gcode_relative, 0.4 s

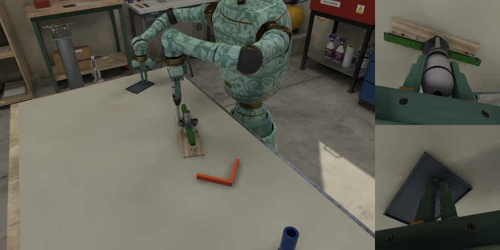R 479 -404 26, 2 8 -100, -97 26 0, 9. L 515 170 224, 0 0 -100, -25 -97 0, 36. Base. Camera 908 1126 779, -34 -75 -57, -90 44 -5

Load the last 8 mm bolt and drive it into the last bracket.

T1 G91 G1 X0.0 Y0.0 Z0.0 A0.0 B0.0 C0.0 S9.7
T2 G91 G1 X0.4 Y0.3 Z-4.2 A0.0 B0.0 C0.0 S0.9
